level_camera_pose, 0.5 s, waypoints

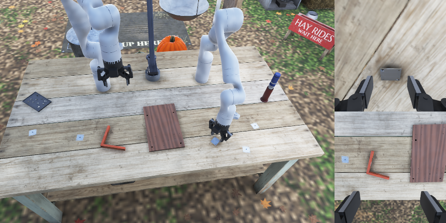R -199 723 735, 0 100 0, 99 0 15, 85. L 305 1027 666, 0 100 0, 69 0 -72, 52. Camera 1844, 3 78 63, 100 -3 0
R450681434500600500599500515085 L576757417500600500569500428052

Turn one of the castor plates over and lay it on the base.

L575765416500600500568500427052
